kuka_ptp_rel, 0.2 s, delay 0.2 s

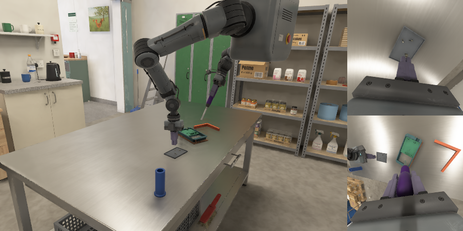R joints 93 65 -126 132 -36 -13 -54, 335 -178 278, 12 43 -89, 34 -86 -37, 34. L joints 66 34 -119 96 -52 -20 -100, 324 193 71, -9 1 -100, -94 -34 8, 2. Torso joints 587. Base. Camera -386 1042 561, 62 -73 -29, -76 -65 3

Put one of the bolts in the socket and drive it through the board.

R: PTP_REL {A1 -5.99, A2 -7.12, A3 2.38, A4 -2.48, A5 2.75, A6 -2.36, A7 8.41}
R: GRIP(24.2)
L: PTP_REL {A1 -1.54, A2 2.91, A3 -1.49, A4 0.86, A5 9.16, A6 1.66, A7 -9.79}
L: GRIP(0.0)
SET_torso({t1 7.4})
